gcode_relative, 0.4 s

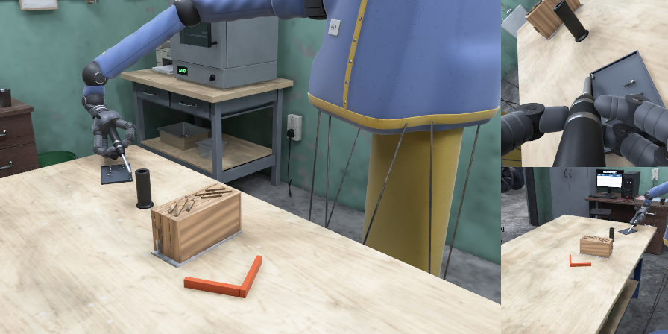R 706 -439 63, -17 88 -44, 78 -16 -60, 16, tips 0 -24 159, 15 18 158, -15 11 160. Base. Camera 940 1099 593, -39 -85 -37, -91 42 0

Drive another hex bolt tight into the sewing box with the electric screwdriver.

G91 G1 X9.9 Y1.1 Z-10.7 A-0.2 B0.2 C0.3 S0.9
M100 (middle) 0.0 -0.1 -0.9
